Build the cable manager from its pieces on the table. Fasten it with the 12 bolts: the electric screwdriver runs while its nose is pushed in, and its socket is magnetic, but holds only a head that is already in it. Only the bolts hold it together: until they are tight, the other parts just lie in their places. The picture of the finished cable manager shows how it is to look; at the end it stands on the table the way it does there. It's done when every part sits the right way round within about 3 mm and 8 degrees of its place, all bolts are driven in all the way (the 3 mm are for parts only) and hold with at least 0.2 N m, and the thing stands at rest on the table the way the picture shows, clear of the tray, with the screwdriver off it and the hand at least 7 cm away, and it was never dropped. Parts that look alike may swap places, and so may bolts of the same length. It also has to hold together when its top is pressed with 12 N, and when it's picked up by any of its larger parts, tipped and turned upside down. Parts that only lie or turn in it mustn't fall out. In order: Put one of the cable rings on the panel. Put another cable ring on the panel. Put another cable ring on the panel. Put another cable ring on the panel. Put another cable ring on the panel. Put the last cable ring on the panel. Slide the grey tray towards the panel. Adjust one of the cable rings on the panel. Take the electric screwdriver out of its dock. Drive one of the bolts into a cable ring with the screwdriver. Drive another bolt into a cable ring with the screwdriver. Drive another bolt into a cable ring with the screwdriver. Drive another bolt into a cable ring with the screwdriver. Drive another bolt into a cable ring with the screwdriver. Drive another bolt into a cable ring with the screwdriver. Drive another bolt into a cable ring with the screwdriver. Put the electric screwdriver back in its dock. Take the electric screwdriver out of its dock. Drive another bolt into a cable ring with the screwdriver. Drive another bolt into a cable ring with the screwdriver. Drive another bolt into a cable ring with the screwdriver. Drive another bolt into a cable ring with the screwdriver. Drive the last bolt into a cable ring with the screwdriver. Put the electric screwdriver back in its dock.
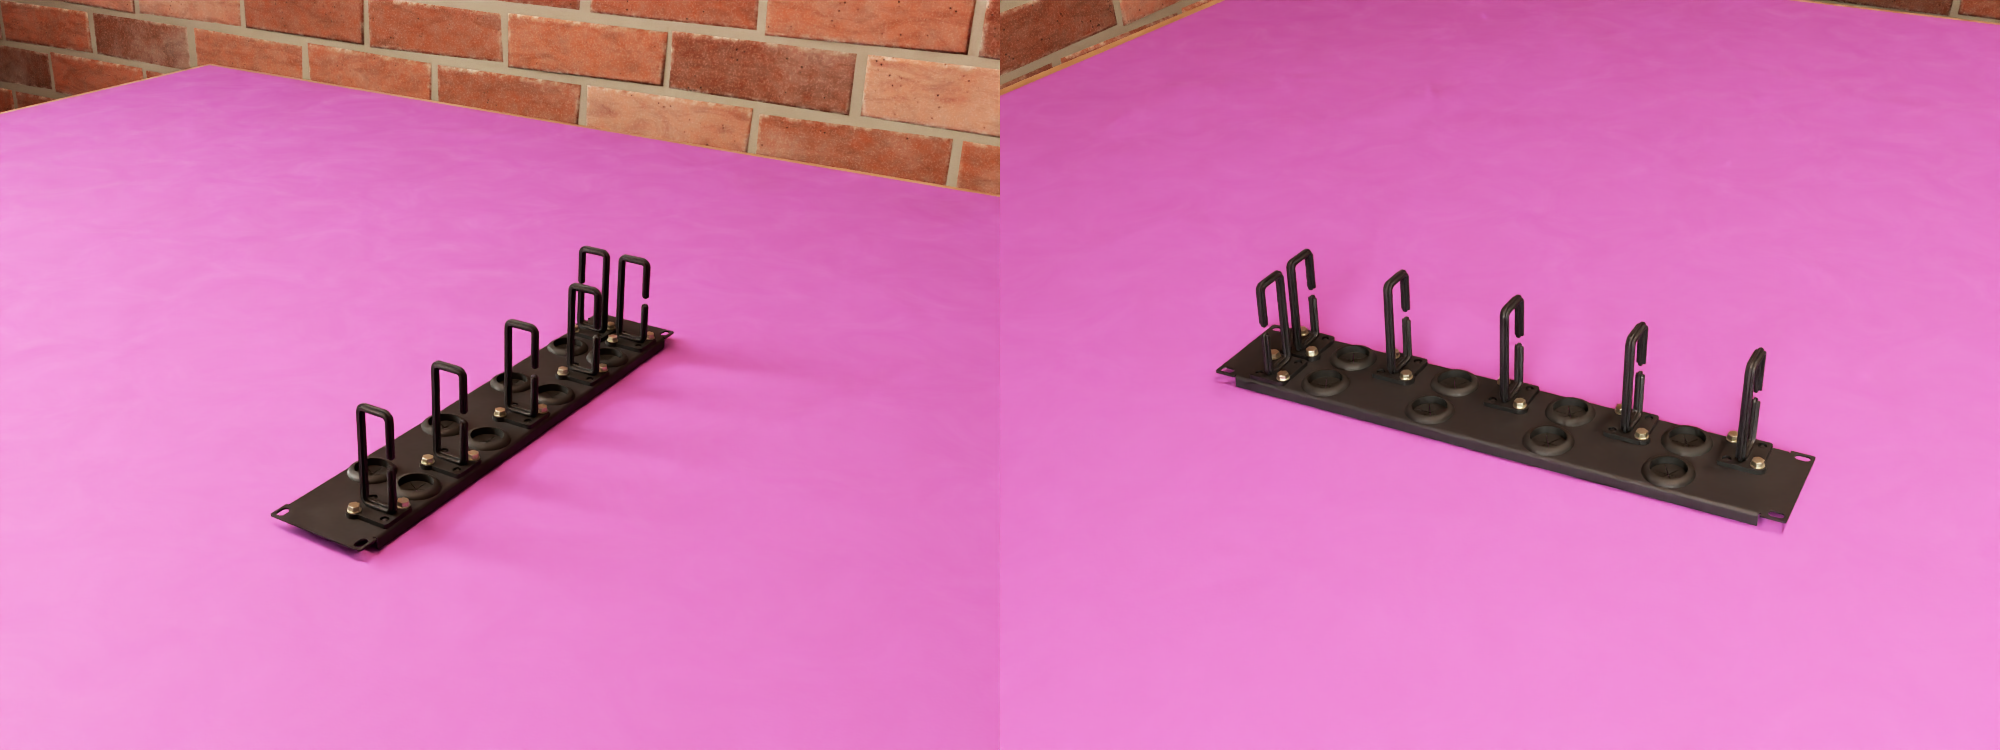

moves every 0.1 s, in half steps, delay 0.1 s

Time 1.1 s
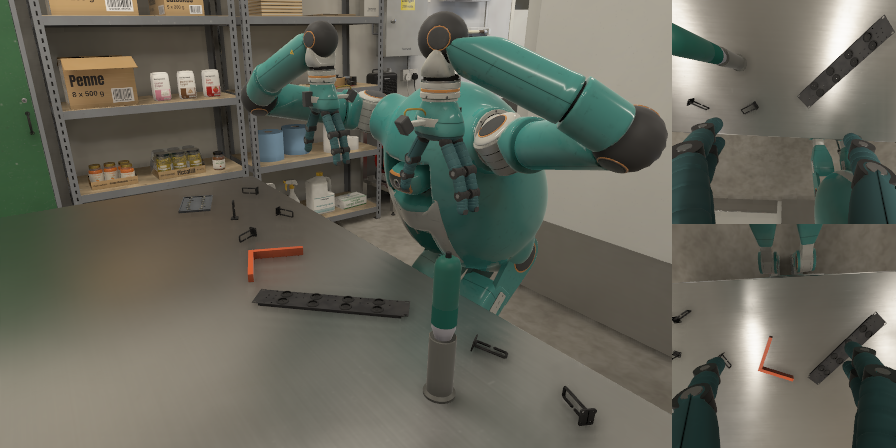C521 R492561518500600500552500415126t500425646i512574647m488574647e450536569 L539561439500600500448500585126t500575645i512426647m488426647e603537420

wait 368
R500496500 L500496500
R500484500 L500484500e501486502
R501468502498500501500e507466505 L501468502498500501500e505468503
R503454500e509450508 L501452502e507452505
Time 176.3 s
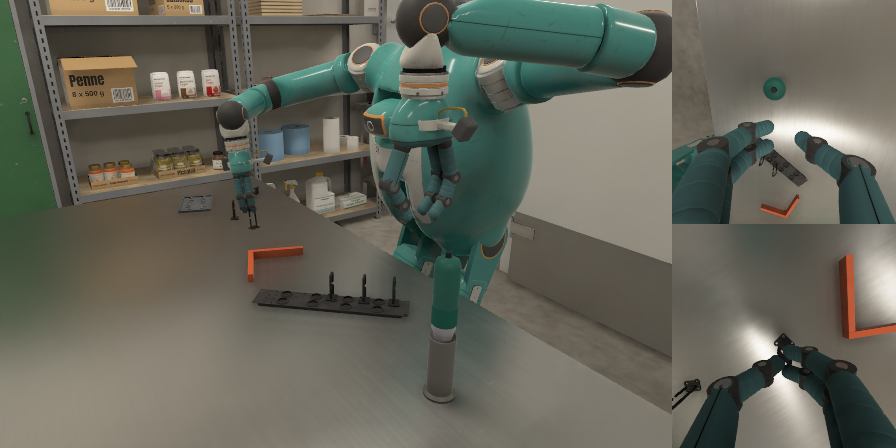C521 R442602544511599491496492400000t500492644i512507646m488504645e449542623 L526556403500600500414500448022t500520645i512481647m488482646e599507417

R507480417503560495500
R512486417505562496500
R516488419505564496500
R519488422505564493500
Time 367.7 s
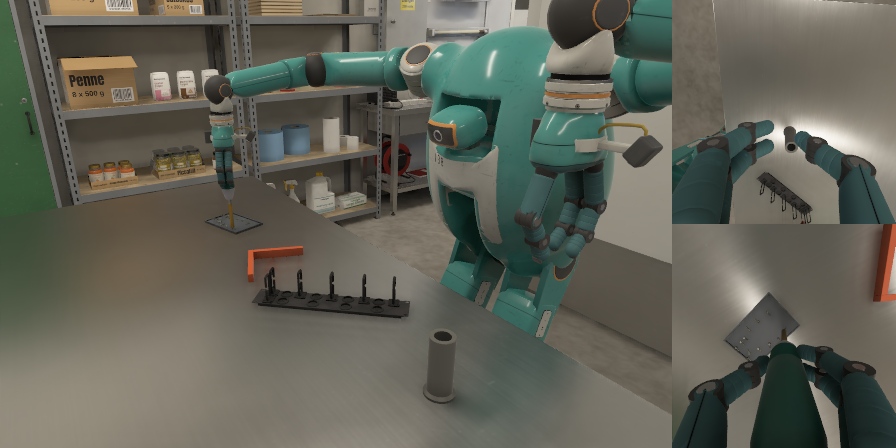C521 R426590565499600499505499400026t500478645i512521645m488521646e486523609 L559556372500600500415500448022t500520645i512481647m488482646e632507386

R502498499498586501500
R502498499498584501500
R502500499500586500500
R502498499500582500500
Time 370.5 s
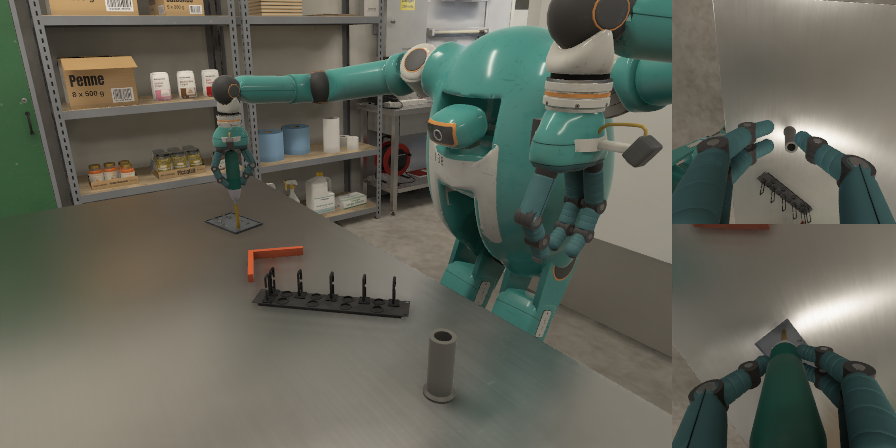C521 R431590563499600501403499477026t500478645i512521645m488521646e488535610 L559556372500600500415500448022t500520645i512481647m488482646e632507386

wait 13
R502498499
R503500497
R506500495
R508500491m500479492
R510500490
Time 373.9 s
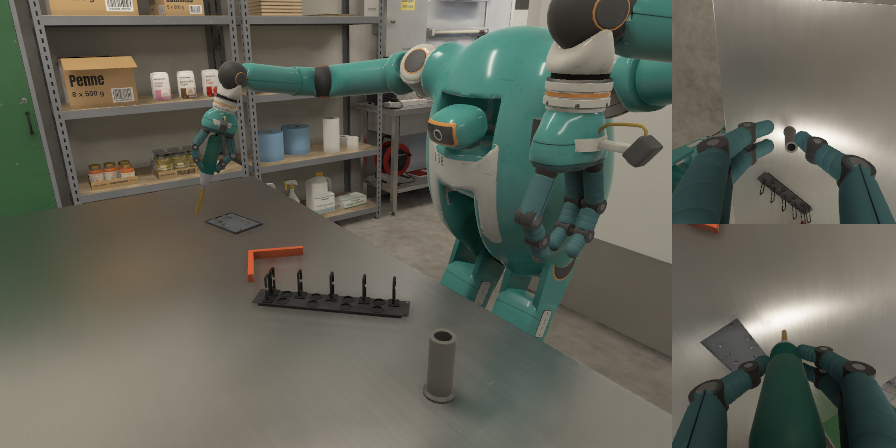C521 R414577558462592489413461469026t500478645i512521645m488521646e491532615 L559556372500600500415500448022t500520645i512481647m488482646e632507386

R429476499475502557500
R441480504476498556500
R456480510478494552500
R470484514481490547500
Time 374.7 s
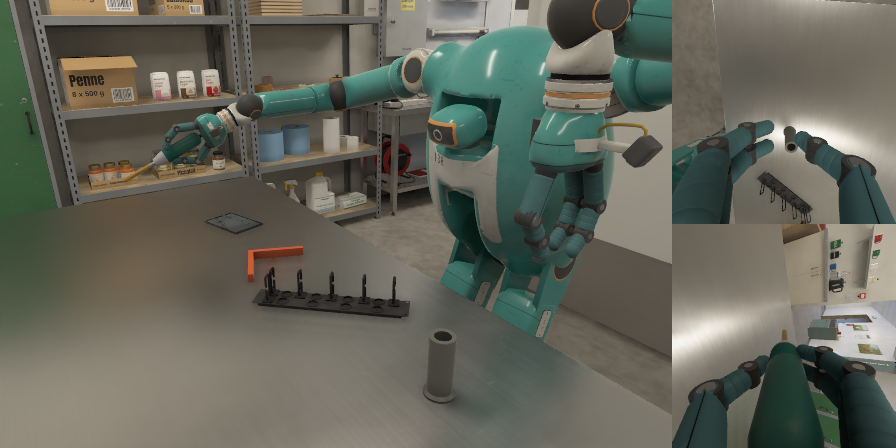C521 R394570562416537460466407487026t500477645i512521645m488521646e506545628 L559556372500600500415500448022t500520645i512481647m488482646e632507386

R538520533493470526500t500526489
R550528539496468524500
R560536541500466518500
R565542545503466510500
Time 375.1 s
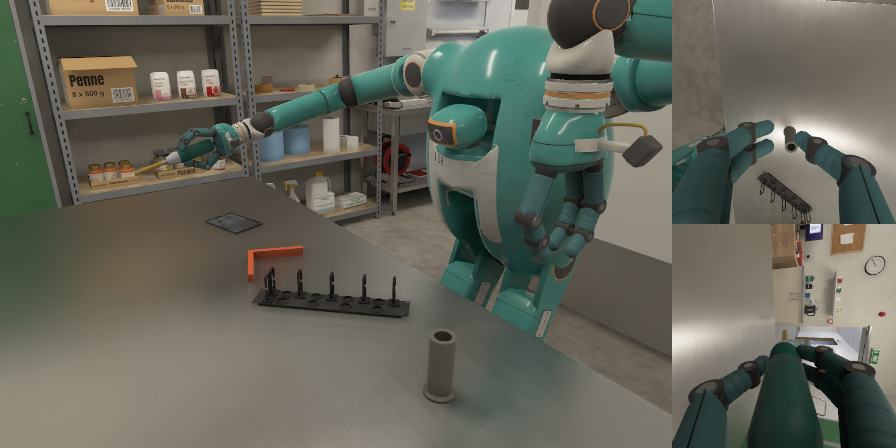C521 R401573568420521444484402485026t500477645i512521645m488521646e512540634 L559556372500600500415500448022t500520645i512481647m488482646e632507386

R569546549507466505500
R572548552507468499500
R571548555507472496500
R570546554509474492500
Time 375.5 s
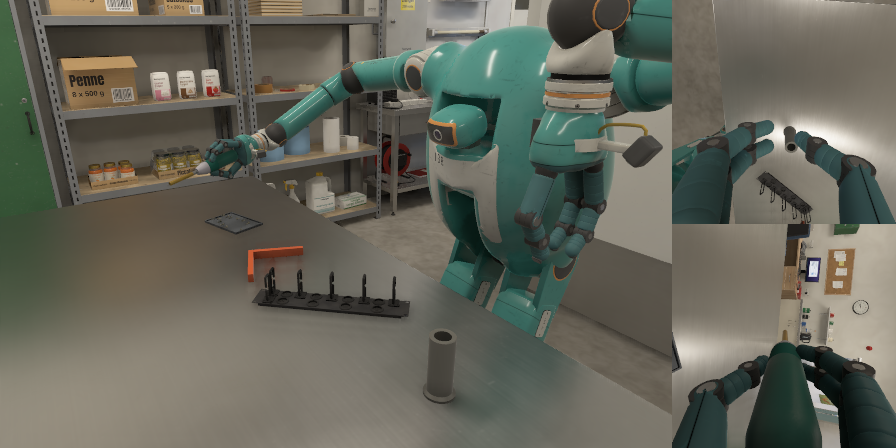C521 R416583578435520427493402479026t500477645i512521645m488521645e515530637 L559556372500600500415500448022t500520645i512481647m488482646e632507386

R569544555511474488500
R567540556510476487500
R567540559511478485500
R561540556511482485500
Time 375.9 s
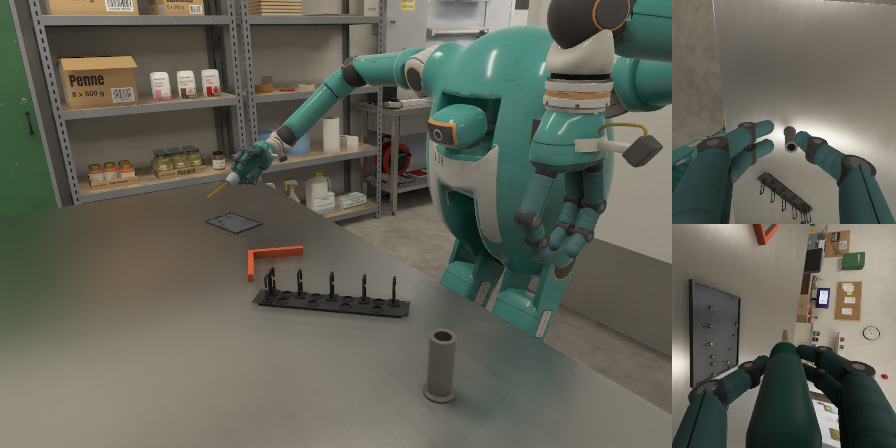C521 R431593590451530418491405471026t500477645i512521645m488521645e516526639 L559556372500600500415500448022t500520645i512481647m488482646e632507386

R552538548510484487500
R542538532507488489500
R528534516504492492500
R515528506502496496500
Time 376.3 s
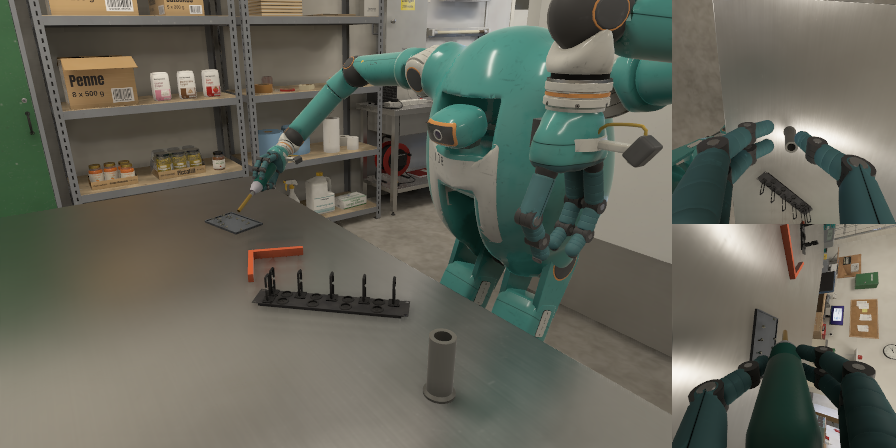C521 R443602600465539415487408463026t500477645i512521645m488521645e517527639 L559556372500600500415500448022t500520645i512481647m488482646e632507386

R507520499
R503512497
hold
hold
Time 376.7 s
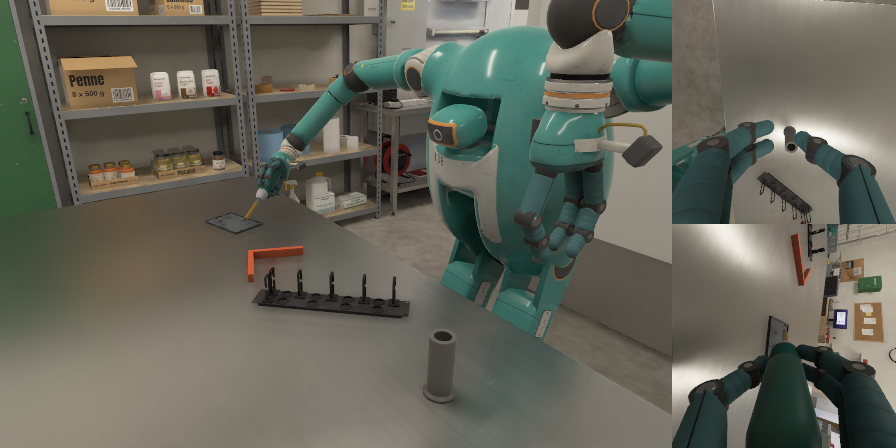C521 R446607600467541415486409462026t500477645i512521645m488521645e517531639 L559556372500600500415500448022t500520645i512481647m488482646e632507386

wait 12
Rm500481493
hold
hold
hold
hold
Rt500527488
hold
hold
hold
hold
R496500493502498499500
R493500482
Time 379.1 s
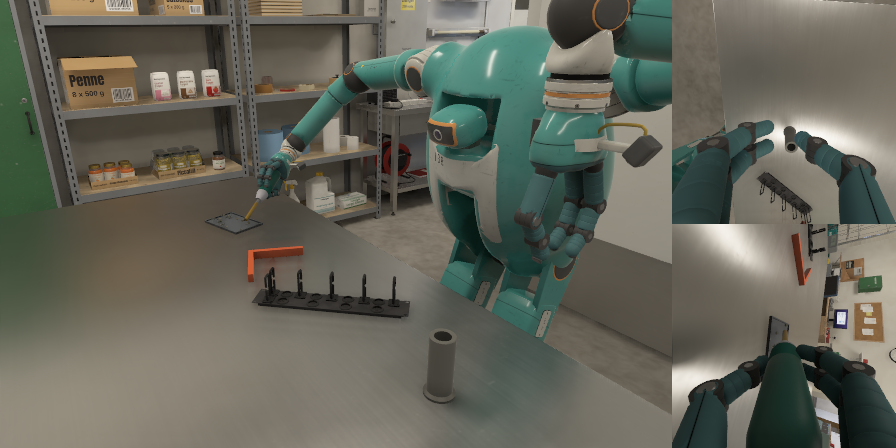C521 R446607600467541415485409462026t500477645i512521645m488521646e517531639 L559556372500600500415500448022t500520645i512481647m488482646e632507386

R490502472503498497500
R492506468504498499500
R492508475
R496512485
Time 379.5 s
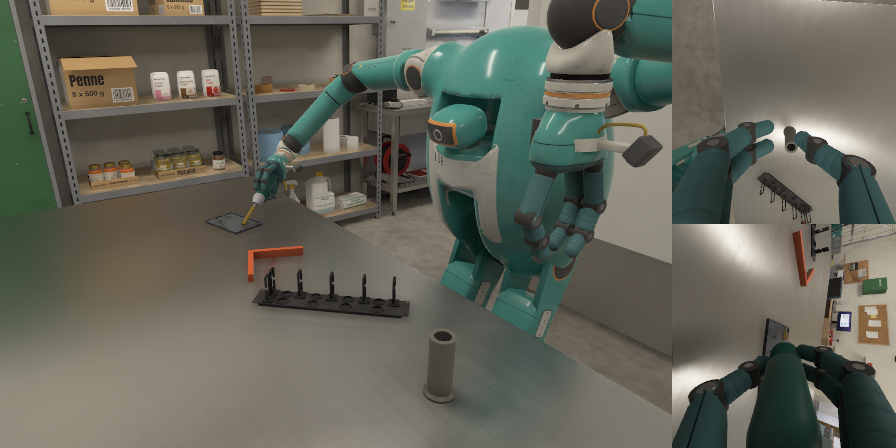C521 R444609594469543415485410460026t500477645i512521645m488521646e516531638 L559556372500600500415500448022t500520645i512481647m488482646e632507386

R495510491
R495504491
R497500490
R500498487502500499500
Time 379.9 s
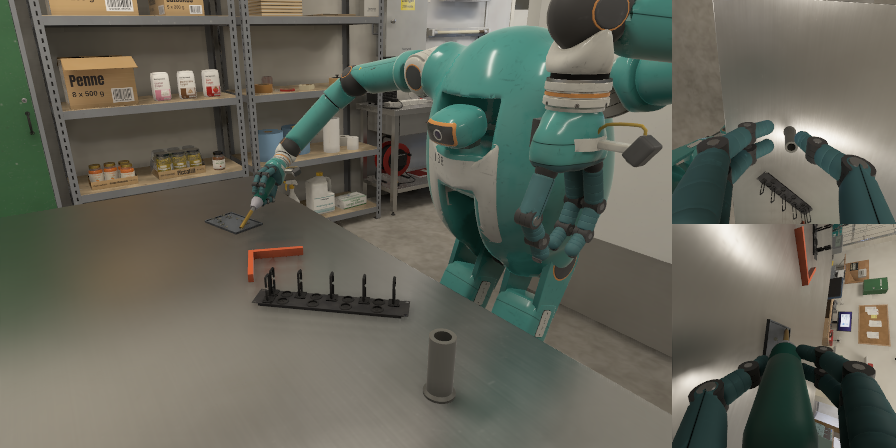C521 R443610592469543415485410460026t500477645i512521645m488521645e515533637 L559556372500600500415500448022t500520645i512481647m488482646e632507386

R500498487
R501496489
R500498490
R498500491
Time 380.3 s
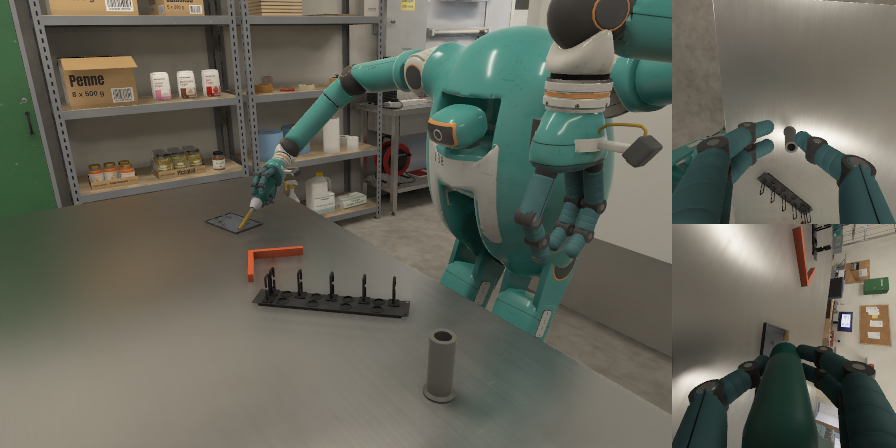C521 R443610589469543415485410459026t500477645i512521645m488521645e515533637 L559556372500600500415500448022t500520645i512481647m488482646e632507386

R496500495
R497500497
R497500497
hold
R499498498
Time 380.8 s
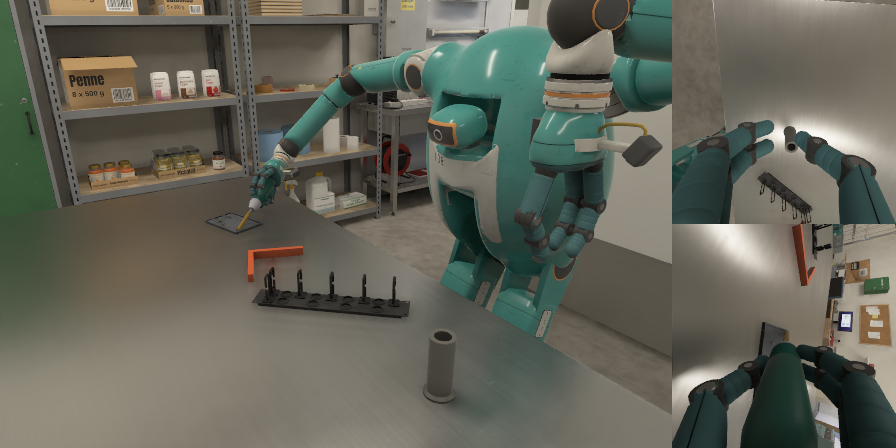C521 R442610589469543415485410459026t500477645i512521645m488521645e514533637 L559556372500600500415500448022t500520645i512481647m488482646e632507386

hold
hold
hold
hold
hold
Ri500482494
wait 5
R499500496502496506500
R501500494506492513500
R501502494513484531500
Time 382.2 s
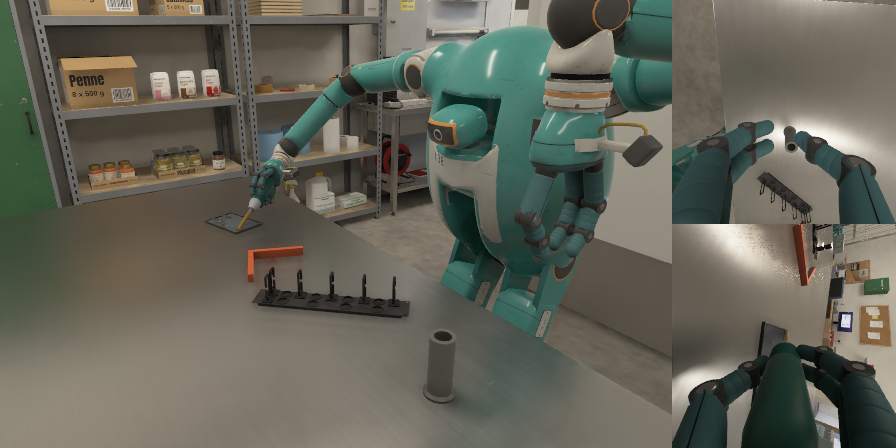C521 R442610589469543415487410459026t500477645i512521645m488521645e514533637 L559556372500600500415500448022t500520645i512481647m488482646e632507386

R502504496518476547500
R502504496516478544500
R502502496510486528500m500482494
R502498496499504493500
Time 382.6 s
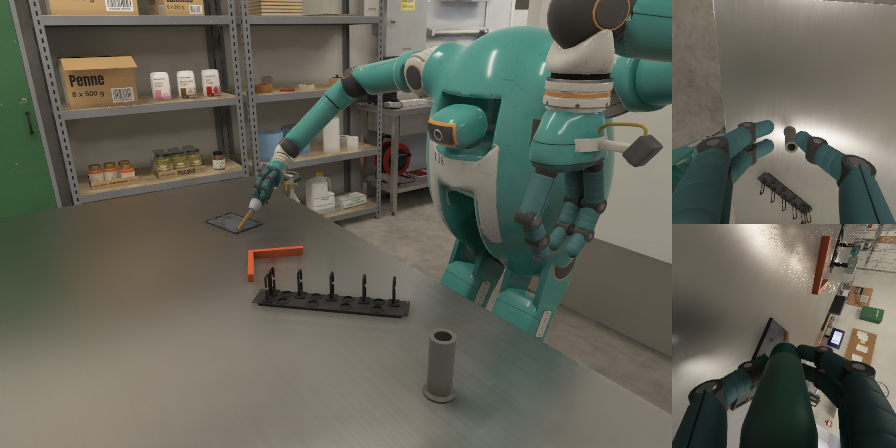C521 R442611589469543415517415450026t500477645i512521645m488521645e516535637 L559556372500600500415500448022t500520645i512481647m488482646e632507386

R501496494487520459500
R499494496479528440500
R498496494476530437500
R498496494476532437500
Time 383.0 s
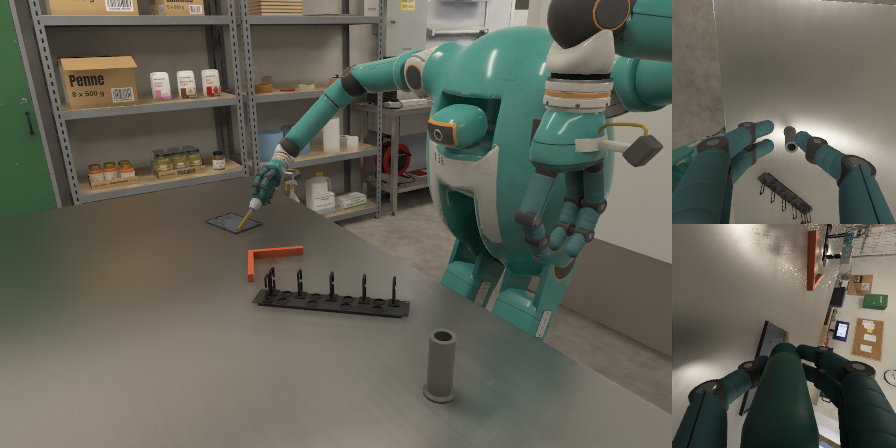C521 R443610588469544415493410456026t500477645i512521645m488521645e515533637 L559556372500600500415500448022t500520645i512481647m488482646e632507386

R496496495476532437500
R497498497479528443500
R497502497484522456500t500527487
R496504498498504491500
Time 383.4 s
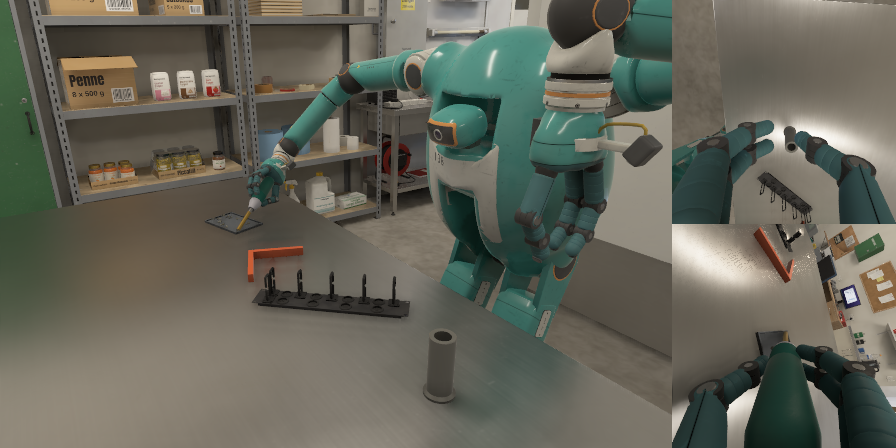C521 R442610588469543415447418478026t500477645i512521645m488521645e513531636 L559556372500600500415500448022t500520645i512481647m488482646e632507386

R494502499513484531500
R497502497520472556500
R502502496524468563500
R502502496525466565500
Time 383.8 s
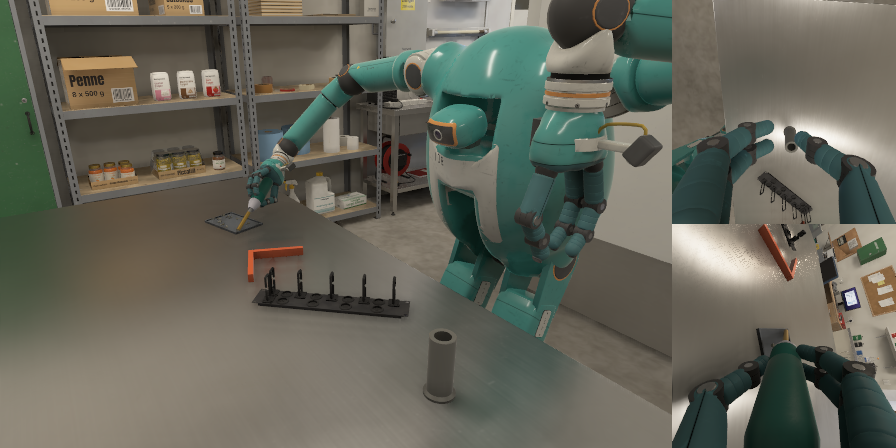C521 R442610589469543415467412467026t500477645i512521645m488521646e514533636 L559556372500600500415500448022t500520645i512481647m488482646e632507386

R502502496525466565500
R503502500524468563500
R503502500524470561500
R500500503518476547500
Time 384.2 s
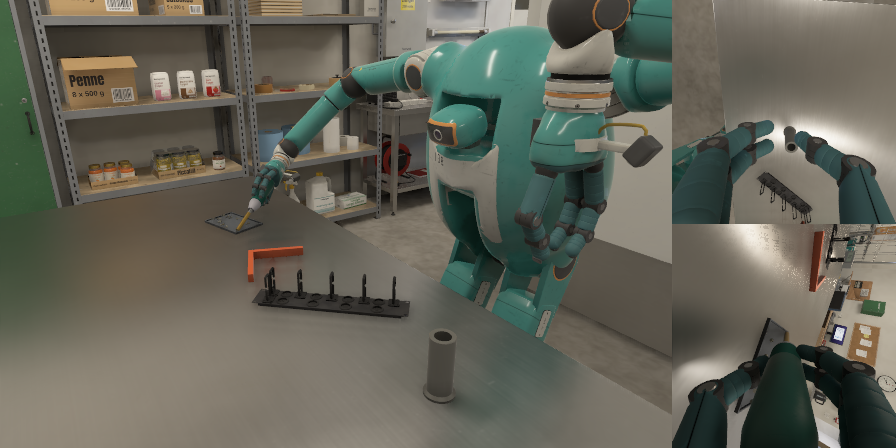C521 R442611588469543415513414451026t500477645i512521645m488521645e516535637 L559556372500600500415500448022t500520645i512481647m488482646e632507386

R498496504511486530500
R497488505501500502500
R498478507492512475500
R499472508485522453500i500481493
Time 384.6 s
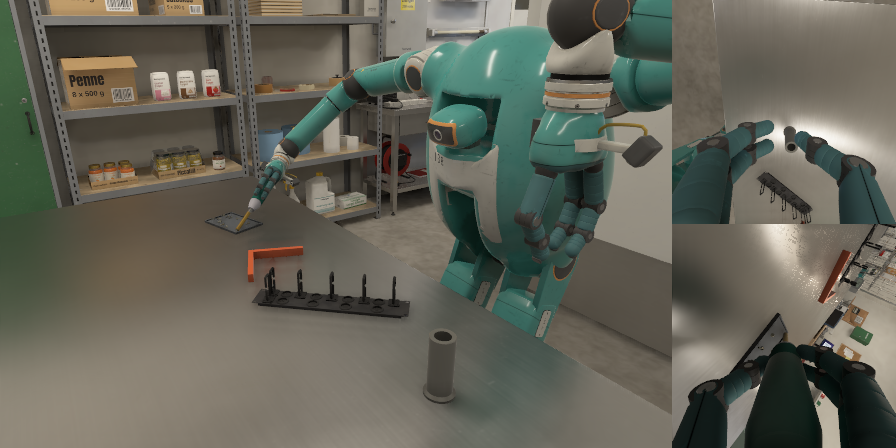C521 R442610589468543416536423447026t500478645i512521646m488521646e517536638 L559556372500600500415500448022t500520645i512481647m488482646e632507386

R499470511479528443500m500481493
R498472510481526448500t500526488
R499478508485520460500
R501486504491512476500
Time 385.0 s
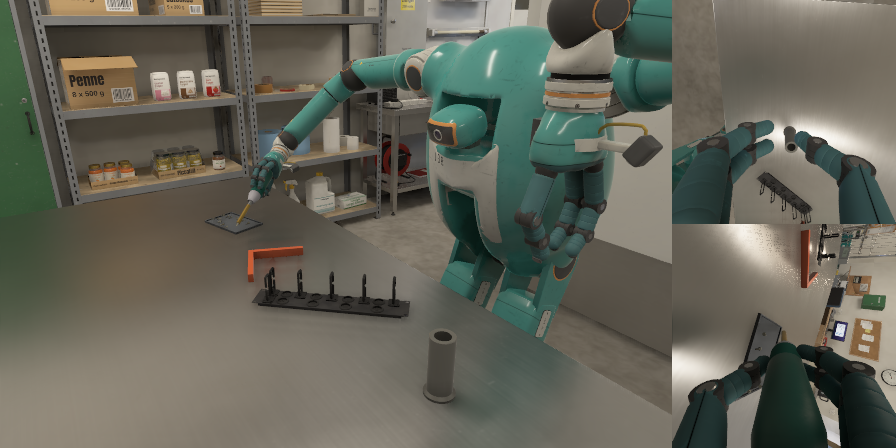C521 R441604591469544415493410456026t500478644i512521646m488521646e515527638 L559556372500600500415500448022t500520645i512481647m488482646e632507386

hold
hold
hold
hold
hold
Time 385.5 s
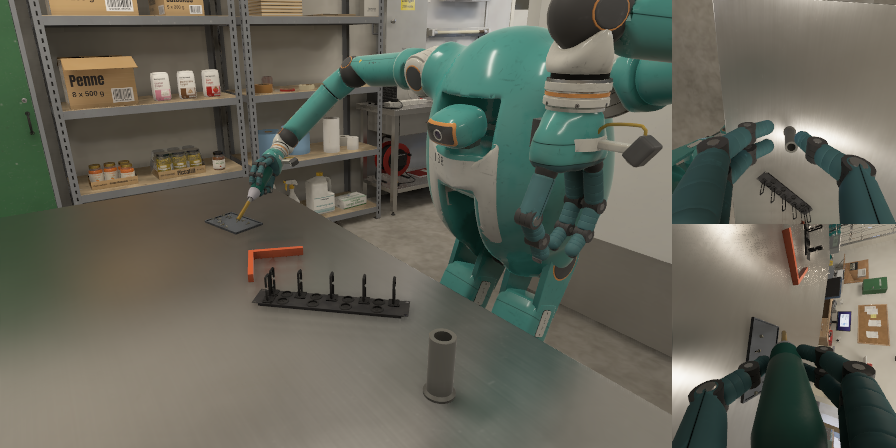C521 R441603592469543415485410459026t500478644i512521646m488521646e515527638 L559556372500600500415500448022t500520645i512481647m488482646e632507386

hold
hold
hold
hold
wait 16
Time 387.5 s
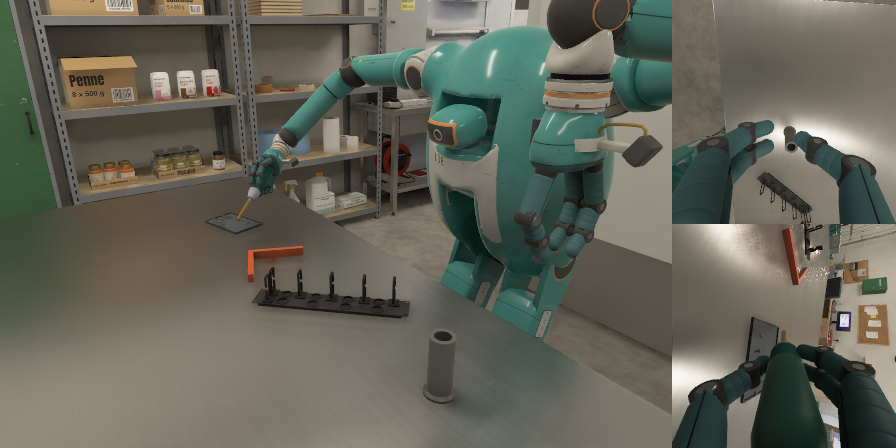C521 R441603592469543415485410459026t500478644i512521646m488521646e515527638 L559556372500600500415500448022t500520645i512481647m488482646e632507386

hold
hold
hold
hold
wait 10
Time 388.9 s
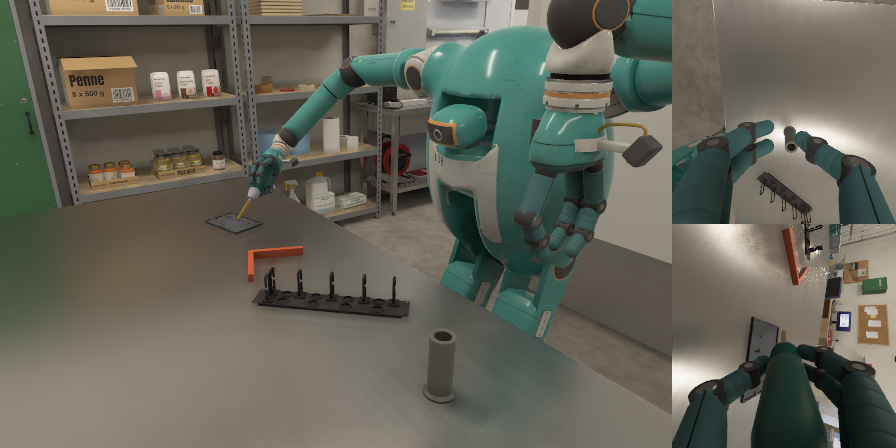C521 R441603592469543415485410459026t500478644i512521646m488521646e515527638 L559556372500600500415500448022t500520645i512481647m488482646e632507386

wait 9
Ri500480492
hold
hold
hold
hold
hold
hold
hold
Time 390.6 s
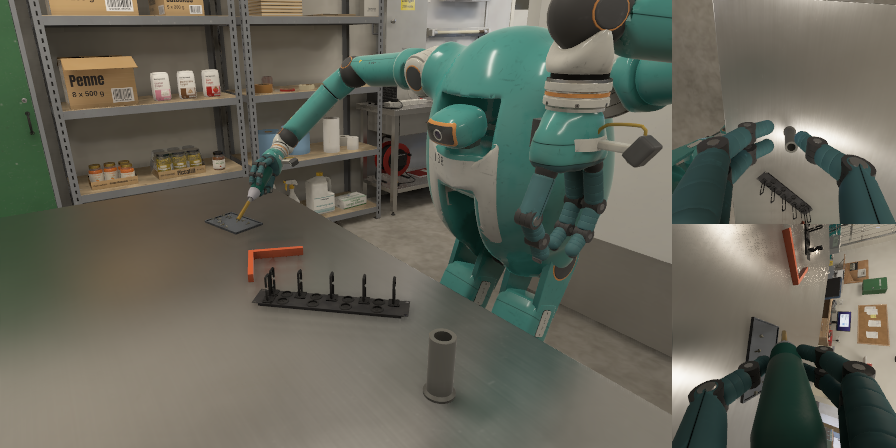C521 R441603592469543415485410459026t500478644i512521646m488521646e515527638 L559556372500600500415500448022t500520645i512481647m488482646e632507386

hold
hold
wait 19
R500498497499498498500
R500496490497492497500
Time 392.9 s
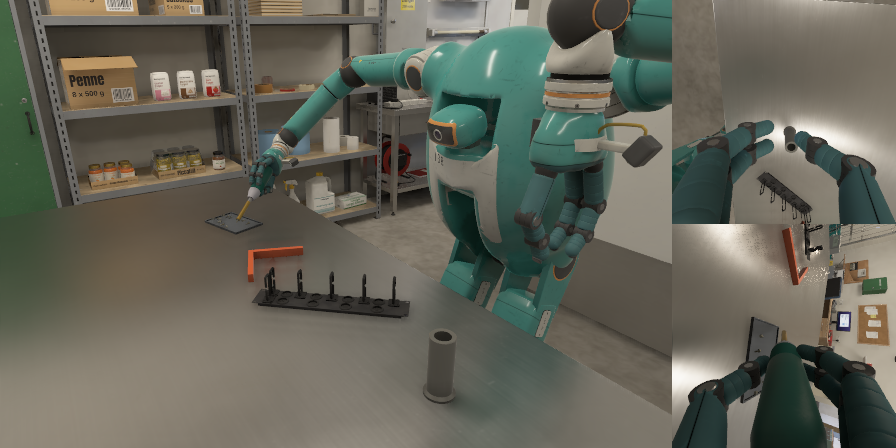C521 R441603592469543415485410459026t500478644i512521646m488521646e515527638 L559556372500600500415500448022t500520645i512481647m488482646e632507386

R502492477496484495500
R510488458494472492500
R517484442491462489500
R524480426493454488500
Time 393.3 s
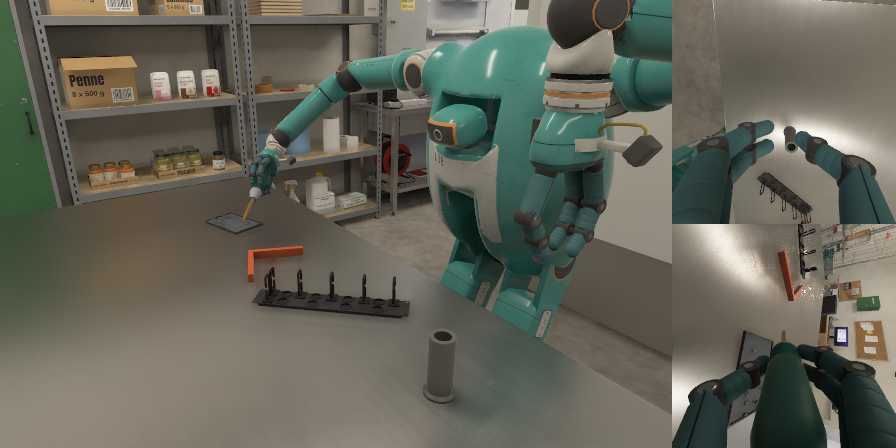C521 R443601585485541410487409461026t500478644i512521646m488521646e512530635 L559556372500600500415500448022t500520645i512481647m488482646e632507386

R531476418494450489500
R534474415495450491500
R535474417498452494500
R533476418502454499500
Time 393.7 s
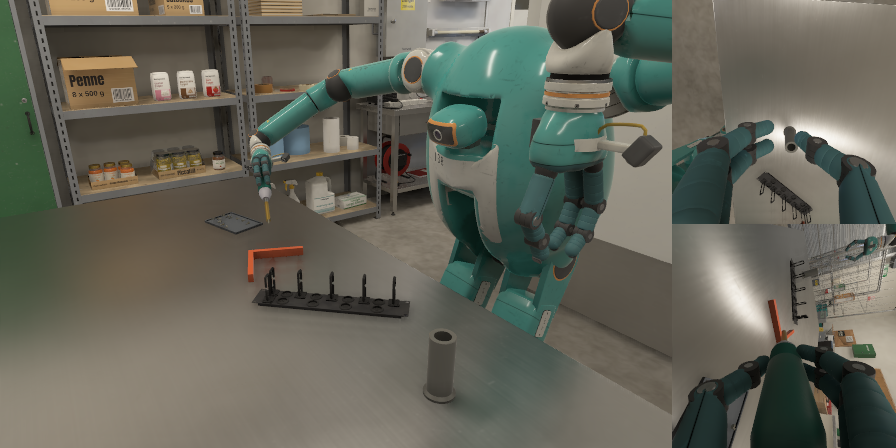C521 R450596567521537409494408461026t500478644i512521646m488521646e503536628 L559556372500600500415500448022t500520645i512481647m488482646e632507386

R536476418501454502500
R542474416503456503500
R545472413505456506500
R545468413506456511500m500480493
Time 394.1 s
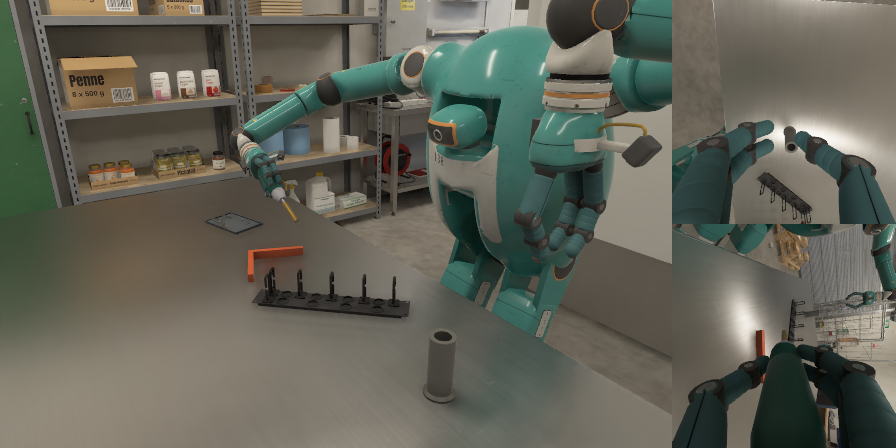C521 R461590547552540425512409460026t500478644i512521646m488521646e494537618 L559556372500600500415500448022t500520645i512481647m488482646e632507386

R544470415509458514500
R544472412510458515500
R541472409510460518500
R539472409511462522500
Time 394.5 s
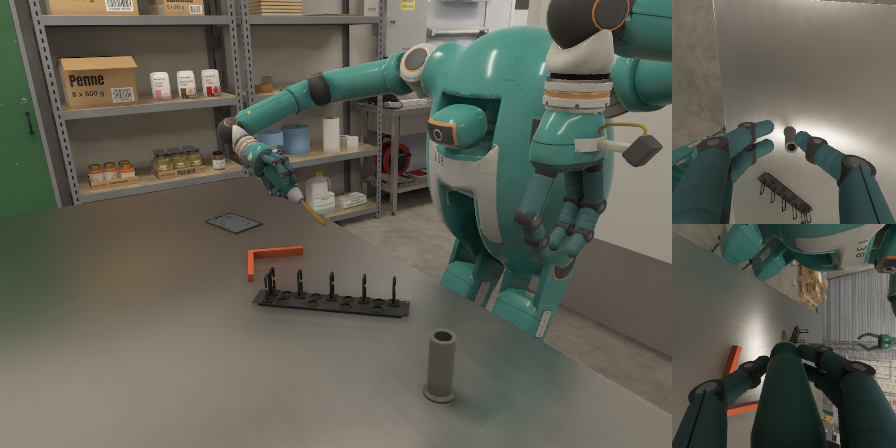C521 R470586531567550444531414461026t500478644i512521646m488521646e489536610 L559556372500600500415500448022t500520645i512481647m488482646e632507386

R534472410510462525500
R532472406510462528500
R529472403511464532500
R525474402511466538500
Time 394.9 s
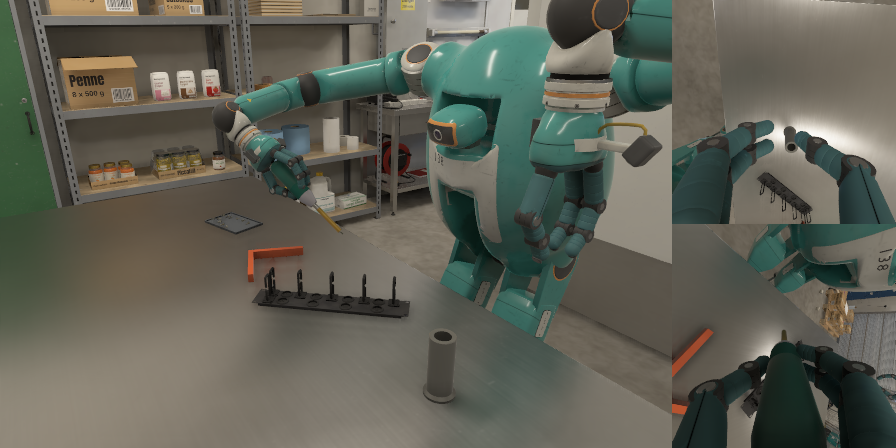C521 R477580512568567469558426467026t500478644i512521646m488521646e480535595 L559556372500600500415500448022t500520645i512481647m488482646e632507386

R525474402509466539500
R528470399509468542500
R529470401508470545500
R525470404505470547500
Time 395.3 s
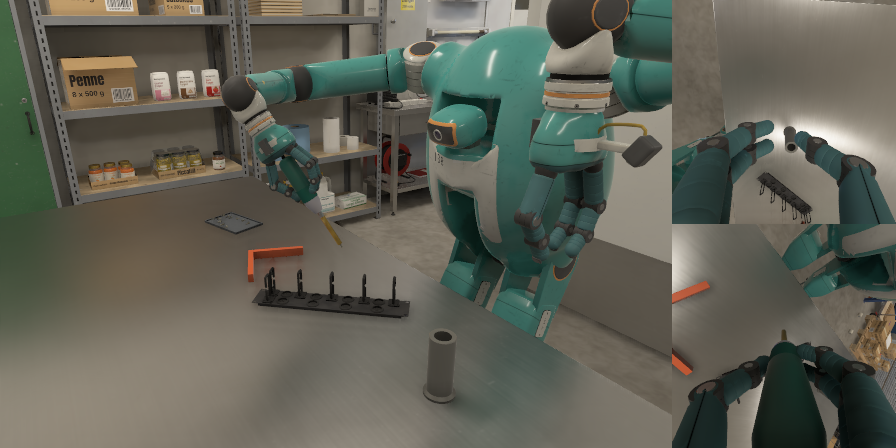C521 R483575488546588491587453482026t500478644i512521646m488521646e474527566 L559556372500600500415500448022t500520645i512481647m488482646e632507386

R520474411505472547500
R519480419504476546500
R518492434502482540500
R515512452500486528500
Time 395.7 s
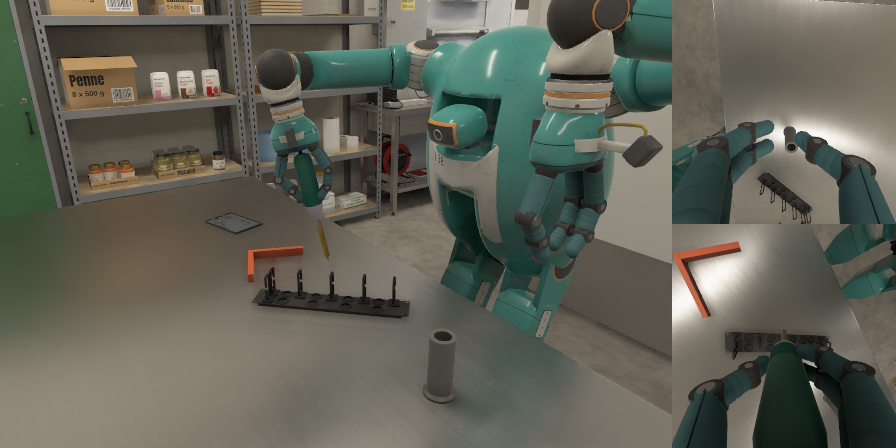C521 R487572473518598500598482497026t500478644i512521646m488522646e475520550 L559556372500600500415500448022t500520645i512481647m488482646e632507386

R511532470500492518500
R509544485499496508500m500480492
R509544495t500525489
R507536499
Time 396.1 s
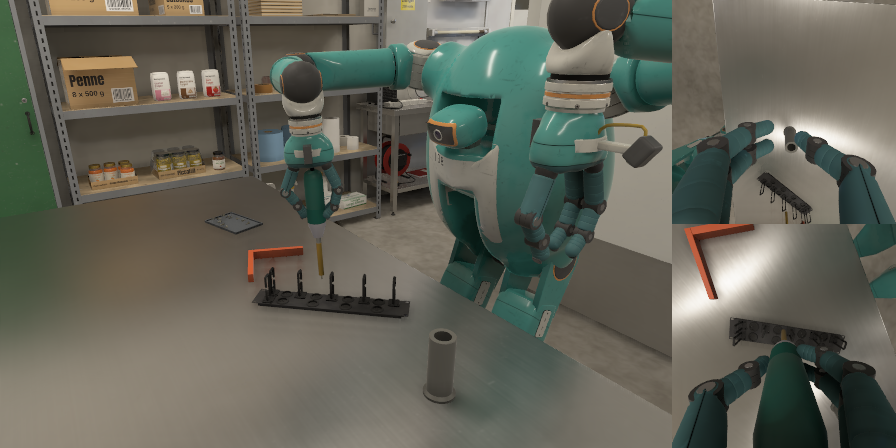C521 R489579467507600501600493502026t500478644i512521646m488522646e477521541 L559556372500600500415500448022t500520645i512481647m488482646e632507386

R506528501
R503516500
R503506500
hold
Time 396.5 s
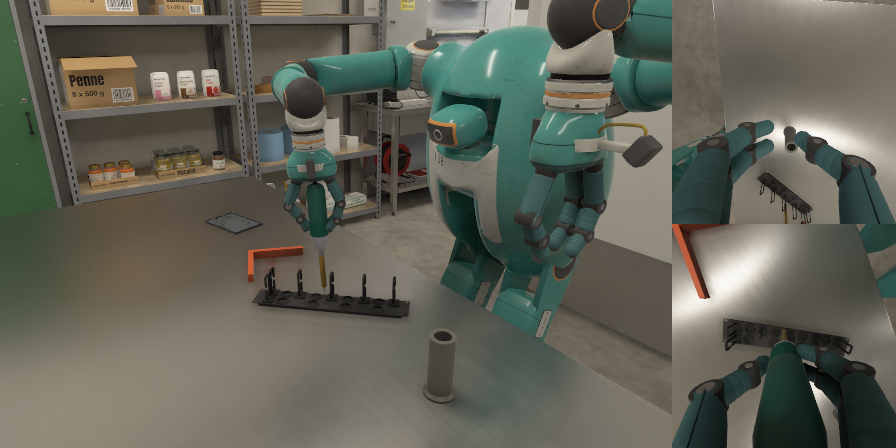C521 R490584467507600501600493502026t500478644i512521646m488522646e478524541 L559556372500600500415500448022t500520645i512481647m488482646e632507386

hold
hold
hold
hold
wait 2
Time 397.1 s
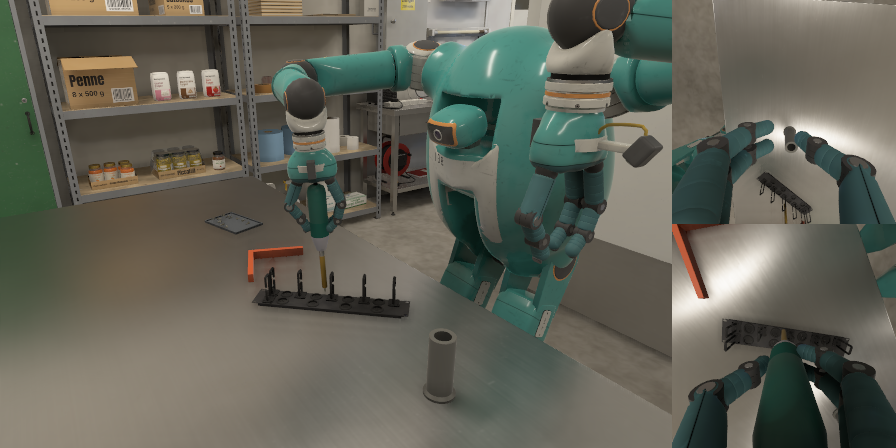C521 R490585467507600500600493502026t500478644i512521646m488522646e478525541 L559556372500600500415500448022t500520645i512481647m488482646e632507386

hold
R502498499
hold
hold
hold
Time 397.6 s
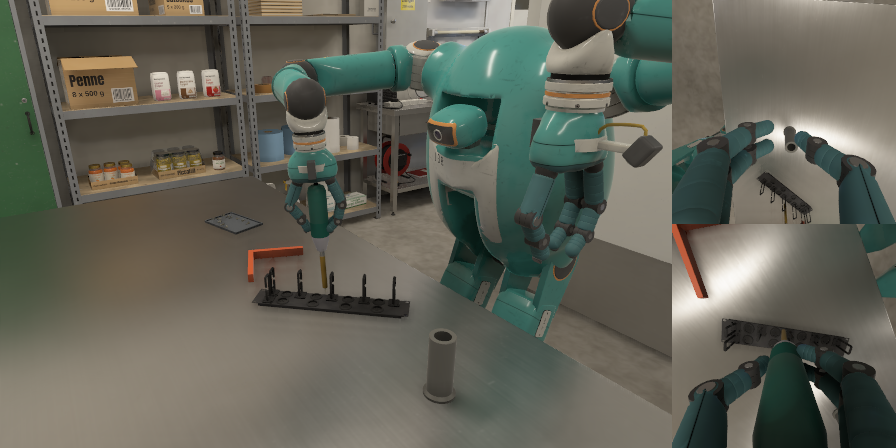C521 R490585467507600500600493502026t500478644i512521646m488522646e478525541 L559556372500600500415500448022t500520645i512481647m488482646e632507386

hold
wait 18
R503500500
R506502498
R510502497
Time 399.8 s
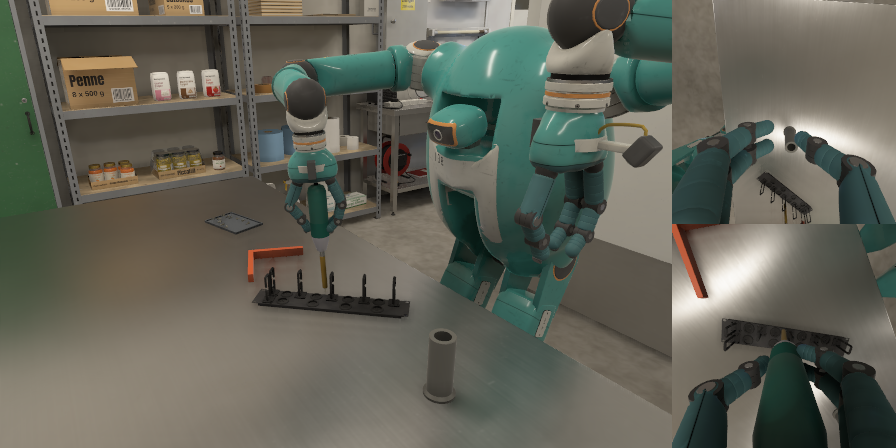C521 R490585467507600500600493502026t500478644i512521646m488522646e478525541 L559556372500600500415500448022t500520645i512481647m488482646e632507386

R507502496
R506502498
R502502499
R502500499
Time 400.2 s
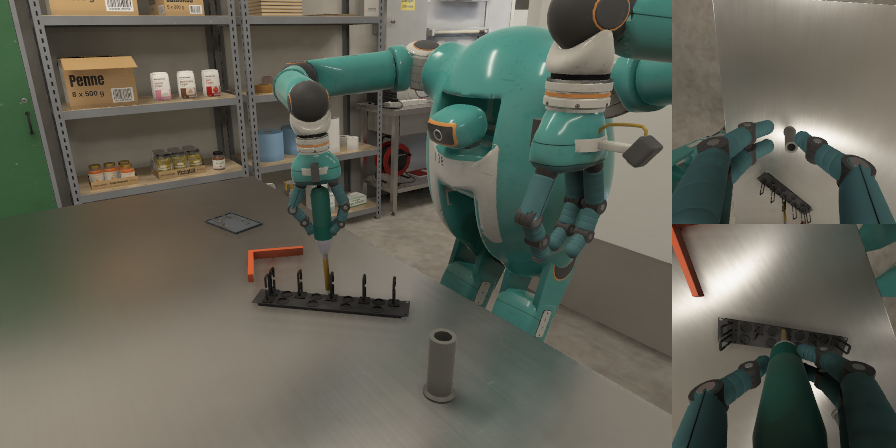C521 R492586466507600500600493502026t500478644i512521646m488522646e478525540 L559556372500600500415500448022t500520645i512481647m488482646e632507386

R502500499
R503500500
R501502502
hold
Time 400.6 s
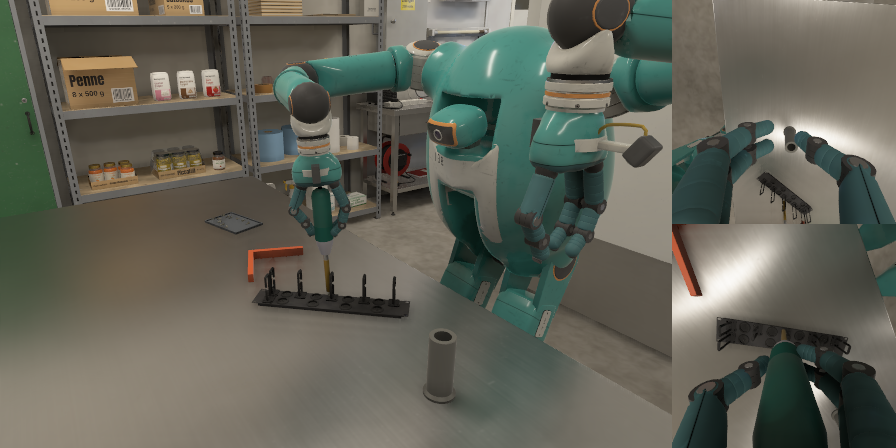C521 R492586466507600500600493502026t500478644i512521646m488522646e478526540 L559556372500600500415500448022t500520645i512481647m488482646e632507386

R500502500
R500504500
R500504500
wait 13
R500500500
R500498500
R500496500
R500494500
Rm500479492
